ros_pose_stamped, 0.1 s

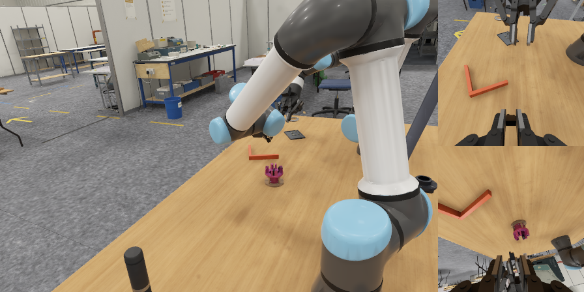R 411 -249 189, 1 75 -66, -97 18 19, 25. L 428 -80 169, -3 -69 -73, -100 -3 7, 14. Camera 34 938 586, 48 -79 -38, -87 -49 -8
right_pose: {position: {x: 0.4109, y: -0.2491, z: 0.1894}, orientation: {x: -0.552, y: 0.724, z: 0.326, w: 0.254}}
right_gripper: {position: 0.0246}
left_pose: {position: {x: 0.4279, y: -0.0803, z: 0.1689}, orientation: {x: 0.676, y: -0.638, z: 0.240, w: 0.281}}
left_gripper: {position: 0.0136}

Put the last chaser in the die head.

right_pose: {position: {x: 0.3979, y: -0.2833, z: 0.1878}, orientation: {x: -0.450, y: 0.804, z: 0.340, w: 0.191}}
left_pose: {position: {x: 0.4244, y: -0.0474, z: 0.1591}, orientation: {x: 0.729, y: -0.638, z: 0.136, w: 0.209}}
left_gripper: {position: 0.0080}
